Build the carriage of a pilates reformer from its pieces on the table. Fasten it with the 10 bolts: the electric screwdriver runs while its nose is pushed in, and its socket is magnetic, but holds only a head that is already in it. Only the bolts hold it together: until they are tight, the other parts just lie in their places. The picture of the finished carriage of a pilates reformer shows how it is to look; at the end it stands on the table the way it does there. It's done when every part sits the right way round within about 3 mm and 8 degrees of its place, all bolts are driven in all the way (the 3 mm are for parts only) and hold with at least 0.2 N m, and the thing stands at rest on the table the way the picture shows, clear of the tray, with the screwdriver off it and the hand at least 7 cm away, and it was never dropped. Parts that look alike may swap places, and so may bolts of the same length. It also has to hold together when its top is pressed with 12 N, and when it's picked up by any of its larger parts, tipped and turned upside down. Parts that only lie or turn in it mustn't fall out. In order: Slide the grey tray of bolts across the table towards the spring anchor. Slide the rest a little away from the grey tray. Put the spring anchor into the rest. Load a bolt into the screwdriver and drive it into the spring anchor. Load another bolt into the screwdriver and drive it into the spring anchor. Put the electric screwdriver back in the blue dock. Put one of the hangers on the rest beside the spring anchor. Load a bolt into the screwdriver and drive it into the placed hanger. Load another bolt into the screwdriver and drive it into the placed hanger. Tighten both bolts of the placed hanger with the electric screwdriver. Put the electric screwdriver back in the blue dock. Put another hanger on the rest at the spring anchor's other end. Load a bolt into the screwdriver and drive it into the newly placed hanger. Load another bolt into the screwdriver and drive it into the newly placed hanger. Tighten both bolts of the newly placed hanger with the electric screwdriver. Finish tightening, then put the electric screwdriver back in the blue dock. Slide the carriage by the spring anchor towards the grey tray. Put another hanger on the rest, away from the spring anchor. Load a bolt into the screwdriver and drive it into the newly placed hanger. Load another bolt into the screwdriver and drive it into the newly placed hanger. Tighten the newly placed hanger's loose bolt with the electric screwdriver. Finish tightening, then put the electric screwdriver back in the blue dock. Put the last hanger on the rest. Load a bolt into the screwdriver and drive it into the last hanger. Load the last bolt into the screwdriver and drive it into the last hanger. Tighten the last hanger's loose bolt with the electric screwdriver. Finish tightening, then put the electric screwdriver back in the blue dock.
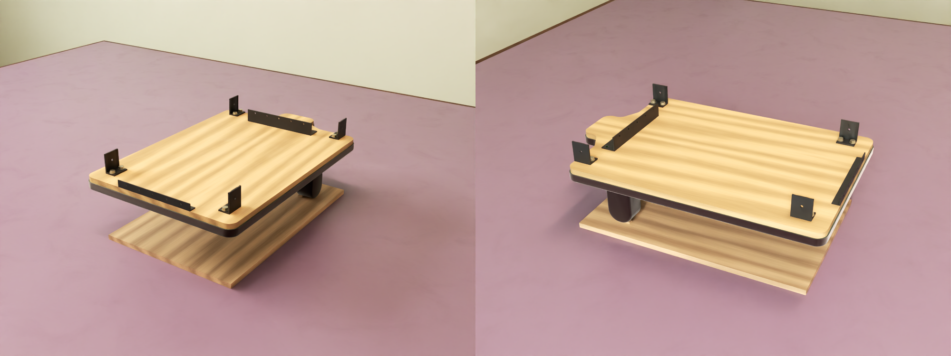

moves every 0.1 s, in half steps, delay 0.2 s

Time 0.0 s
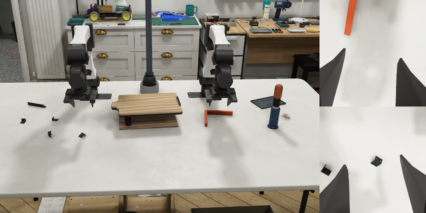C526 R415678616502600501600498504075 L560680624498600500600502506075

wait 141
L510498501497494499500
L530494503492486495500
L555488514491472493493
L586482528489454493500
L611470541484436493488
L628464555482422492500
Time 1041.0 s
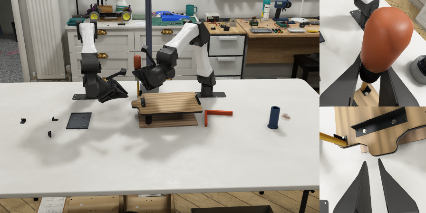C526 R460673639565570530514528405017 L467650662424537553557498582029

hold
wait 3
L502466508494500510500
L501510502498500497500
L498554497499500482500
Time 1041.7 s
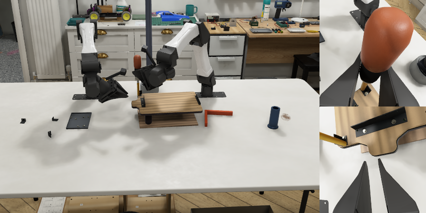C526 R460673639565570530514528405017 L467650662424537553557498582029

L501582495500500472500
L505598492498500466500
L506600490498498466500
L505578492497498472500
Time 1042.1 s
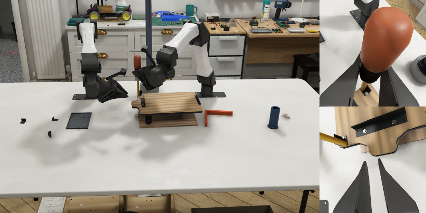C526 R460673639565570530514528405017 L467651662424538554557498582029

L505510501497500495500
L507454508494500513500
L508442509494500517500
L506444510491500517500
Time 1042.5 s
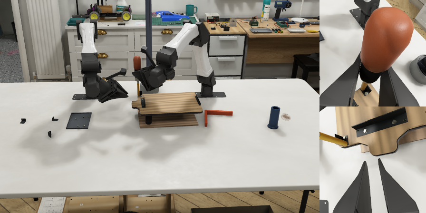C526 R460673639565570530514528405017 L467652661424537554557497582029

L506448510
hold
hold
hold
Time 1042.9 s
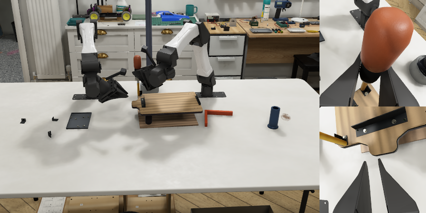C526 R460673639565570530514528405017 L468650661424537553556498582029

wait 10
L503490505495500503500
L502542496497500488500
L502576492498500478500
L506600490499500468500
L506606490497500464500
hold
L505544497495500484500
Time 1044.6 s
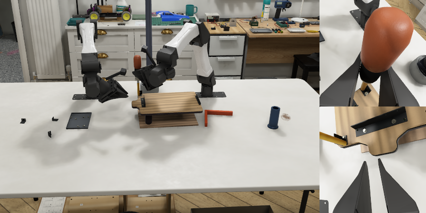C526 R460673639565570530514528405017 L468652661424538553557497582029

L503470505493500509500
L502444508492500518500
L503440510
L503446510491502517500
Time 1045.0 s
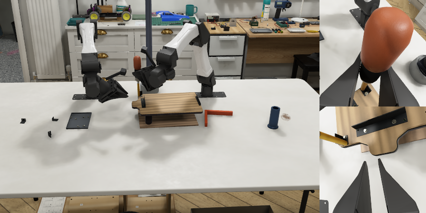C526 R460673639565570530514528405017 L468652661424538553556496583029

hold
hold
hold
hold
hold
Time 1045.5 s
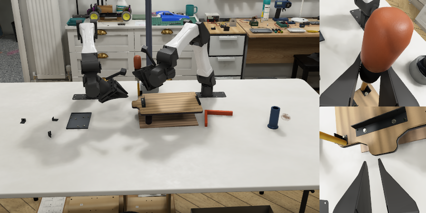C526 R460673639565570530514528405017 L468650661424537553556497583029

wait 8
L503464505493502511500
L500508500495500499500
L498554497497500483500
L501586495498500473500
L505606492497500464500
L507608491
L506588494497500472500
L506518499494500494500
L508456505492500514500
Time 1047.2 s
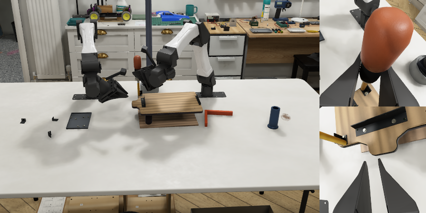C526 R460673639565570530514528405017 L468652661425538554557496582029

L507442508492502518500
L505444509490502518500
hold
hold
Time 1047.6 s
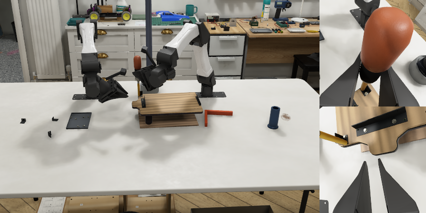C526 R460673639565570530514528405017 L468651661424537553556497583029

hold
hold
L504454507
hold
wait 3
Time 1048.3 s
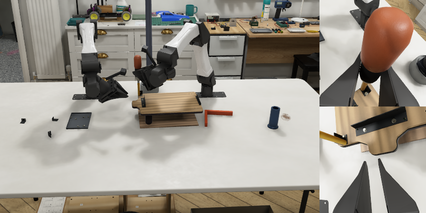C526 R460673639565570530514528405017 L468650661424537553556498583029

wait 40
R505506492504500500503 L503458505497502514500
R518502475503502493500 L501462502501500513500
R536502458502506485496 L500464500504500514500
R557502439505508476500 L500464500505500513500
R576506425506510466496
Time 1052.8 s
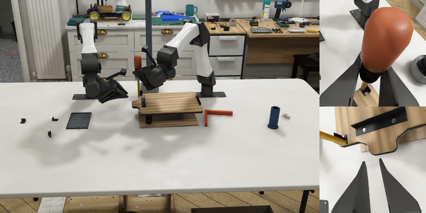C526 R460674639565570530514529405020 L468650661424537553556498583029

R590510412509510460500
R588514413512510458497
R577518422514510461500
R560518441514510469500
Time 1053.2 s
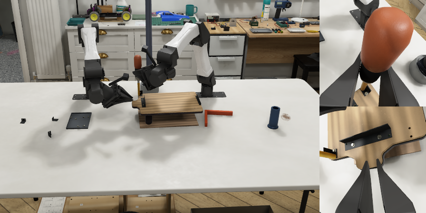C526 R469676630573560531514531406009 L468650661424537553556497583029

R543514458513508478500 L498464501
R530512473510506485500
R522512482507502491500
R518518487505502497503 L501456502502500515500
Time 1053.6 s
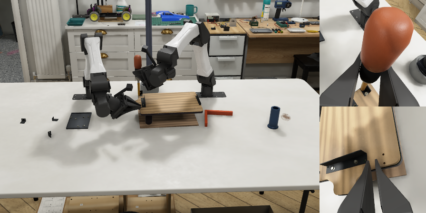C526 R476679624581549532515535407008 L468650661424537553556497583029

R514526489504500500503 L503444505499500517500
R513536490502500503497 L506432510495500519500
R511542491503500505500 L507420517492500521500
R509542492502498508500 L512408521488500523500
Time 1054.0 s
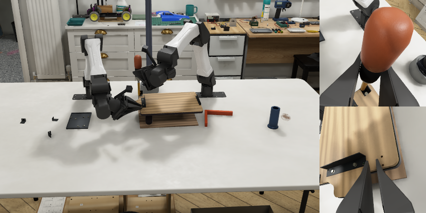C526 R476680623582547532515537408011 L468650661424537553556497583029

R510542494 L515396526483500526500
R510524494499498505500 L519388528481500527500
R511494496495500499500 L518398527483500526500
R513472495490500494500 L515418521
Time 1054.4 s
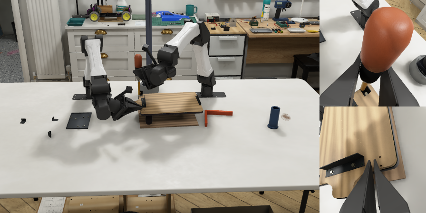C526 R477680623582547532515537408005 L469646662423537551556502583029

R516458495486500492500
R516452495483500491500 L507448512498502515500
R516452495
hold
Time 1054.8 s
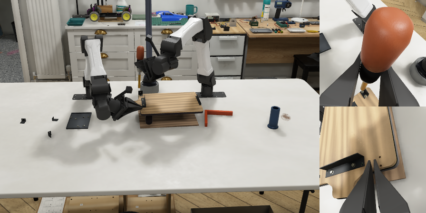C526 R477679622583546532515537408005 L470640664421537549556509583029

hold
hold
hold
R509470499492500495500
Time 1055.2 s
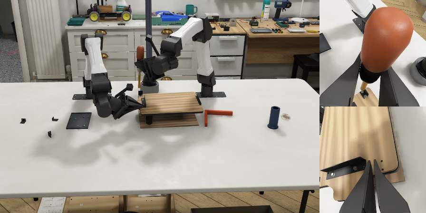C526 R478677622583547530515533407005 L470640664421537549556509583029

hold
hold
hold
hold
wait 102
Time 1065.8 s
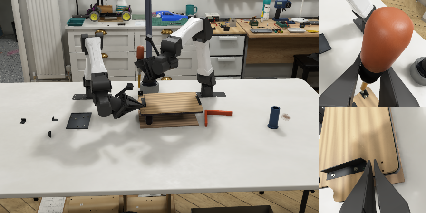C526 R478677622583547530516532407005 L470640664421537549556509583029

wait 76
R501476497491500496500 L505462501500500512500
R490480499486500499500 L506476478501494509500
R477480497476500503500 L513484451501486506500
R465478495463498504500 L526484422501476506500
R445482493449492507500 L544484395501468506500
R421496484433488512500 L562482373501460506500
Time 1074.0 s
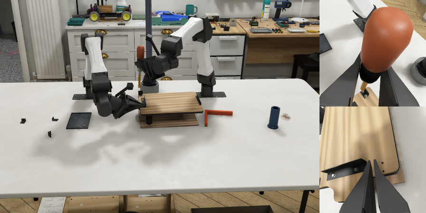C526 R477676622583547529515530406005 L472640662420537547554509584029

R398514481421480519504 L577482364501456506500
R381532487414474528500 L590480361501454506500
R370544496411466534500 L600478366500454507500
R363550504411458541500 L608478376500456507500
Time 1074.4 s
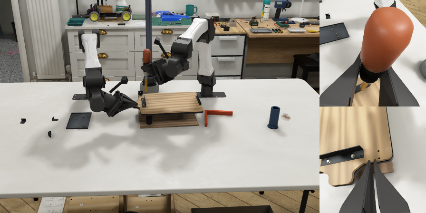C526 R467676619581556518517507402008 L482641645412537531536507593029

R356554511414452547500 L613478382500456507500
R348554514417446552500 L619480390500456507500
R339554519423442555504 L624480399501456506500
R331554521430440558500 L629478407500456507500
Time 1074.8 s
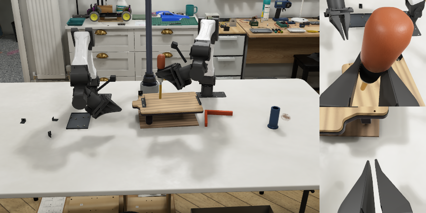C526 R451681618571570507529480406008 L497641629408537512516506599029

R324552525437438558504 L633476414499454505500
R320548530445434560500 L639476420499454505500
R319540535452432561500 L642476425497454507500
R317534541461432563500 L644476433496456505500
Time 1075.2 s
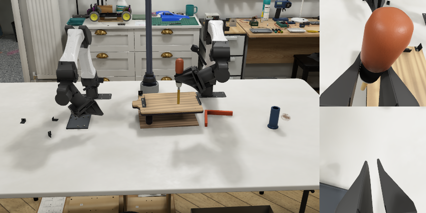C526 R427689620551586495556462427014 L519641615408538489490504599029

R320526549468430563500 L648474440494456506500
R323520554476430561500 L653474449494456506500
R328514558485430560504 L658476457496456505500
R333506560490432557500 L662478467496456505500
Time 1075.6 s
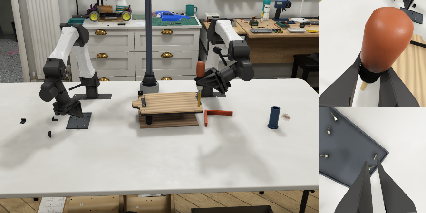C526 R406694624533594491578467447014 L538640607412538471469502595029

R346502559497436553500 L662478476495456503500
R368502552500444547500 L661480486495456503500
R397510542503454536500 L660480496495456503500
R431526532507466524500 L661476505492458502500
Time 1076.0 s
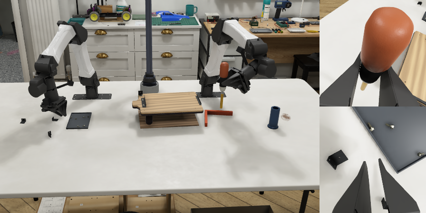C526 R382697633511599493596487475018 L565640603422538450446501584029

R457532521506476515500 L660476515492458502500
L659476524492458502500
R482522508 L658476534492456502500
R485518506505494504500 L656476543492456502500
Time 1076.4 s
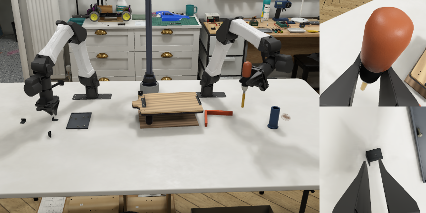C526 R373699637502600496599497489018 L589640606435538434428499570029

L648480549492460502500
L634486553491464508500
L611496550489470509500
L583504539487480505500
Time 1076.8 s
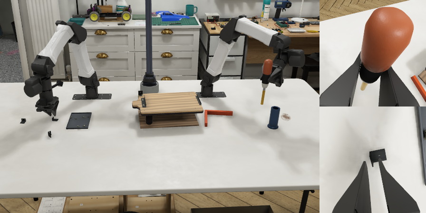C526 R372700637501600496600498491018 L609639613449538423416498554029

L556508525485488502500
L530512512
L514512503
L505506497
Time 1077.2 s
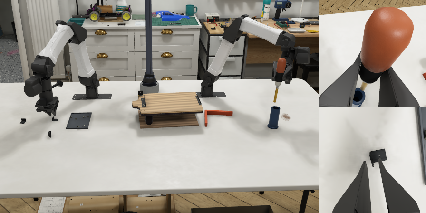C526 R372700637501600496600498491018 L624642621461538416409498541029

L502496496
hold
hold
hold
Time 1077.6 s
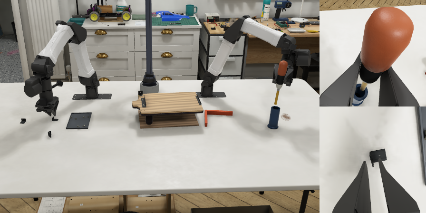C526 R372700637501600496600498491018 L625644621462538416409497540029

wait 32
L501488497
R496518505504496500500 L502492499
R499524503503496498503 L502500499
R499528503 L503516501485504502500
R498532504502496499496 L504534500484506500500
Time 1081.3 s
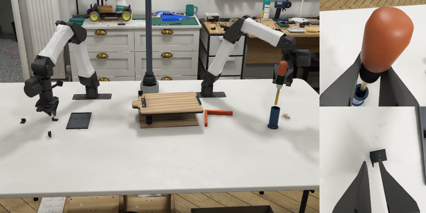C526 R372700637501600496600498491019 L625645621462538416409497540029

R497536507 L507552500484508500500
R497534507503494501496 L507564500483508499500
R496530505 L508568502483510499500
R496526505 L507564503483510499500
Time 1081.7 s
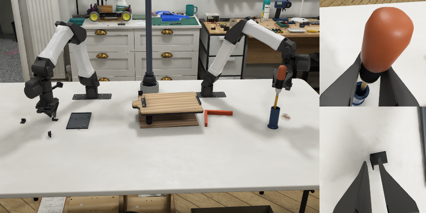C526 R372702637502600496600498492014 L625651621460538417409496542029

L507552500486510497500
R496522505 L506544499490510494500
L505536497
R496518505504498500496 L503530498491508496500
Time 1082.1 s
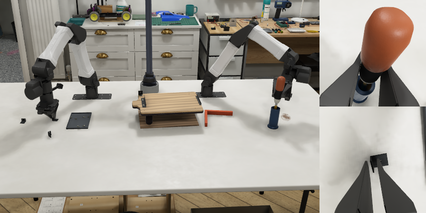C526 R372703637501600496600499493014 L626664621456539419411497546029

L503524498492508498500
R499516505504498500497 L502520496492508498500
L504514495
R499516505504498500497 L505516497
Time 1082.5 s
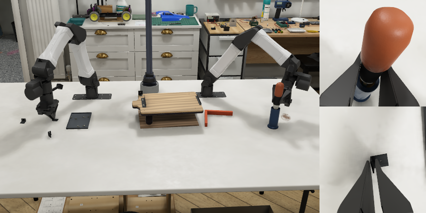C526 R372703637501600496600499493004 L625669621454538420413498549029

hold
hold
hold
hold
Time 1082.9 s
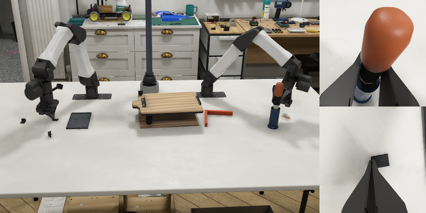C526 R372703637501600496600499493001 L625669621453537420414500550029

R497516507504498500506
hold
hold
hold
hold
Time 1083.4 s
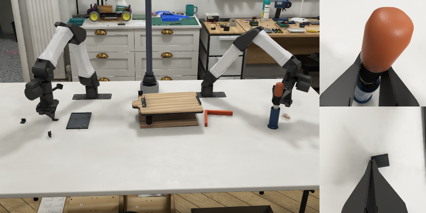C526 R372704637501600496600498493002 L625669621453537420414500550029

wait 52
R498512504502498499500 L507514496
R504498495496498500500 L502500496499500498500
R511478484487500501500 L499484498497500495540
R520464472479502503500 L497480499497500495540
R530450461472506503500 L498482501497500495530
R556442446464510503500 L506492506499498494500
R587444435460516498500 L517502513501496495500
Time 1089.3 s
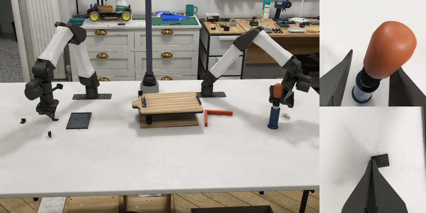C526 R373702636501600494600499493002 L625669621453537420414500551074

R617452431459520490500 L531506526501490495500
R640460431459524482500 L547504540503486493500
R652460435460528475500 L560488555501482490500
R657456439461528470500 L563470560499480482497
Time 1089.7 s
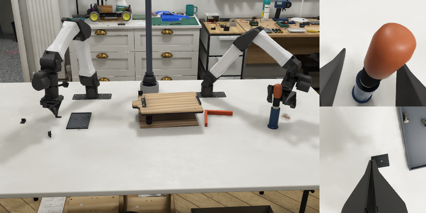C526 R382695629499598480600500491002 L626669622454537419413501549075

R661452446462530464500 L550450557498486469507
R662446452465528460500 L531428544499496454496
R662446464468528454500 L497402523497510437500
R662444476471524452500 L470378504497522420495
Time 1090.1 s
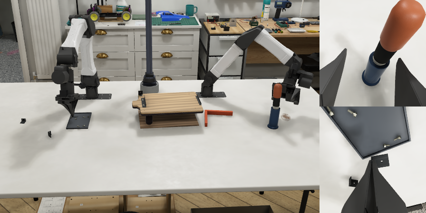C526 R406690621507593463598486484002 L636668631465538415408503539072

R662442490476522447500 L443368490496532411500
R661438500479520445500 L423368480497540409496
R659432510484518442500 L403378469496546411500
R658426520488516440500 L389390466497548416497
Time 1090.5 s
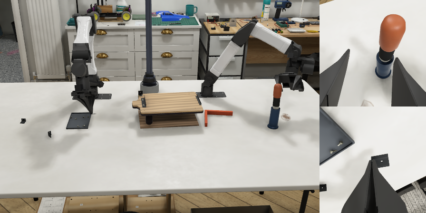C526 R428684619520585452592467480002 L635654631472546416417533545059

R655422529491514438500 L376402464494550422500
R650420541494510436500 L367408465492552428497
R646416553501508434500 L360412467490552432500
R640412563505506434500 L355416472487552435500
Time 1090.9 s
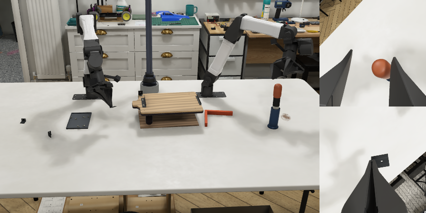C526 R450675623537576447581445479002 L620639624472552420447561559053

R633408572510502434500 L351422479485552439500
R627406581514500434500 L349428485482552443495
R611412585519498438500 L348434490480554447500
R597418585519496442500 L346438499478554450500
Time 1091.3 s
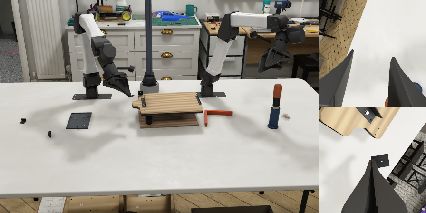C526 R467666631553566447567429478002 L601629617466555424478574563053

R573432573518496452500 L344442507476554452500
R552446555516498460500 L342442517473554455495
R532460534 L344442527472554456500
R518474522 L348442537469554460500
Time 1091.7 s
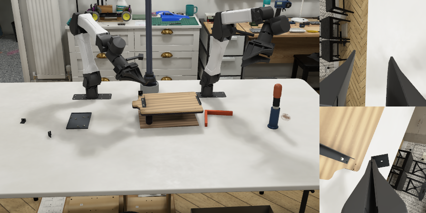C526 R482656643570555454549417474002 L578621613457555429511582557048

R511482514 L350446545469556463500
L349450552470556465495
L354456559469558467500
L356464567467558468497
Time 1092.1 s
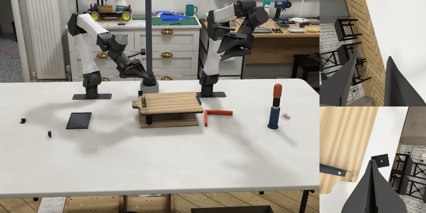C526 R485653645574551455541414470002 L551614616444554437541584536038

L362472570466558469500
L366480568464560470496
L366510561469562472500
L368548552479564473495
